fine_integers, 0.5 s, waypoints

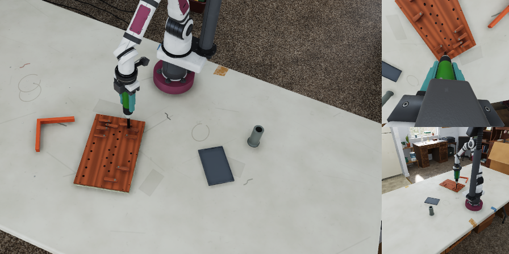R 322 -46 169, 0 0 -100, -39 -92 0, 34. Camera 1062 356 1255, -56 -13 -82, -37 92 11
32169,-4626,16895,30766,-6237,5,3399

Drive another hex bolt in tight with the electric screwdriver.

32164,-4629,16707,30774,-6238,37,46
